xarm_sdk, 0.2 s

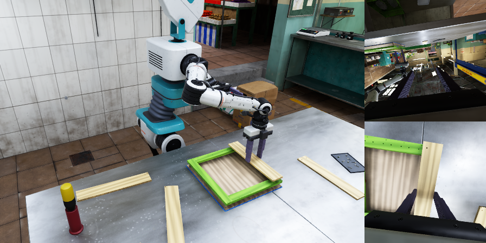R 132 -604 829, 0 0 -100, 100 -5 0, 56. L 390 -164 918, 0 -100 1, 100 0 0, 76. Base. Camera -679 -1300 1555, 46 75 -47, 86 -51 2
right.set_servo_cartesian([132.3, -603.7, 828.7, 180.0, 0.0, 86.9])
right.set_gripper_position(374)
left.set_servo_cartesian([390.2, -164.2, 918.1, 29.5, 89.5, -60.7])
left.set_gripper_position(508)
base.move(0.0, 0.0, 0.0)

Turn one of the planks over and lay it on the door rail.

right.set_servo_cartesian([132.3, -603.7, 825.1, 180.0, 0.0, 87.1])
right.set_gripper_position(308)
left.set_servo_cartesian([390.2, -164.2, 918.1, 30.8, 89.5, -59.4])
